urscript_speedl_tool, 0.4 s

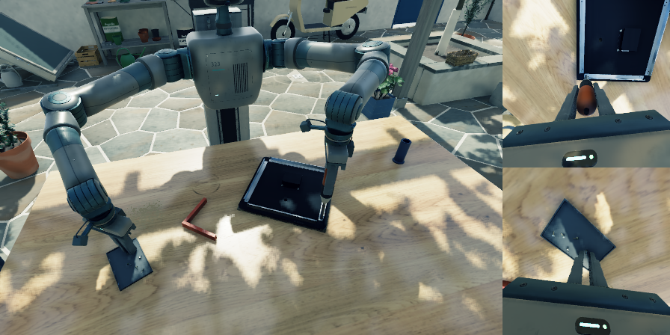R -399 726 482, 4 99 9, -94 0 35, 13. L 214 571 586, 1 100 0, 16 0 99, 36. Base. Camera 743, -2 64 76, 100 3 0

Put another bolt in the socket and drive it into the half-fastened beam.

speedl(in_tool([0.000, -0.001, 0.002, 0.00, 0.00, 0.00]), a=5) # right
rq_move(255) # right
speedl(in_tool([0.000, 0.000, 0.000, 0.00, 0.00, 0.00]), a=5) # left
rq_move(255) # left
set_base([0.000, 0.000, 0.000])
